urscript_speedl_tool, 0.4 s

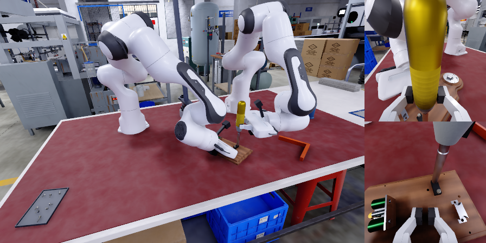R 171 488 711, 70 58 42, 51 0 -86, 8. L 238 383 727, -100 -1 -1, -1 0 100, 34. Camera 519, -2 44 90, 100 6 0

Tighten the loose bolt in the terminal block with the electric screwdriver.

speedl(in_tool([0.000, 0.000, 0.000, 0.00, 0.00, 0.00]), a=5) # right
rq_move(226) # right
speedl(in_tool([0.010, 0.002, -0.002, 0.00, 0.00, 0.00]), a=5) # left
rq_move(255) # left
